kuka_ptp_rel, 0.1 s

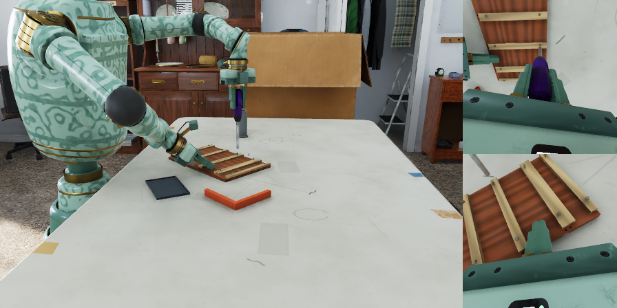R joints 68 26 -116 109 8 -69 -64, 445 -11 25, 69 41 -60, 51 -86 0, 0. L joints 105 28 -105 91 124 -93 34, 518 132 197, 0 0 -100, 82 57 0, 27. Torso joints 317. Base. Camera 684 -1241 458, -13 94 -30, 99 13 -1

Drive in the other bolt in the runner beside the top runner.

L: PTP_REL {A1 -0.43, A2 0.07, A3 -0.06, A4 0.14, A5 -0.56, A6 0.35, A7 0.00}
L: GRIP(0.0)
